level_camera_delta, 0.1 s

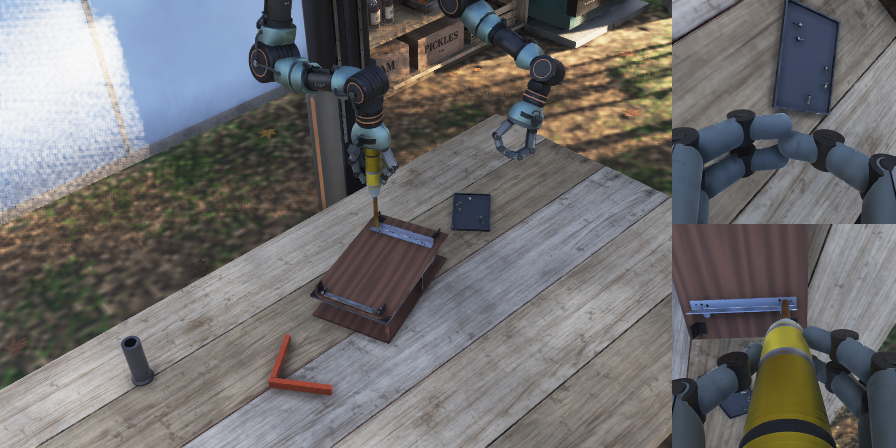R 6 1022 1424, 2 100 2, -87 1 50, 23, tips 0 -21 145, 12 21 146, -12 19 147. L 347 1142 1639, -44 83 -35, -90 -44 8, 0, tips 0 5 128, 12 -3 130, -12 -4 130. Base. Camera 2012, -5 63 78, 100 8 0

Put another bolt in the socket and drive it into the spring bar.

R500500501500500500485t500526488i500479492m500480491 L500500500500500500501t500499499i500500500m500502499 B500500500
